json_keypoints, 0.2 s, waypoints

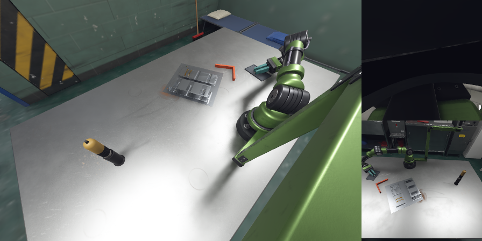R 224 -392 21, 57 72 -39, -78 63 0, 18. Camera 31 455 531, 39 -35 -85, -66 -75 0
{"arm": {"points": [155.4, -478.0, 67.7, 239.3, -403.7, 20.6, 209.5, -379.9, 20.6]}}

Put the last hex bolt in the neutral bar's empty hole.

{"arm": {"points": [155.2, -477.5, 66.5, 238.9, -403.3, 19.1, 209.2, -379.5, 19.2]}}
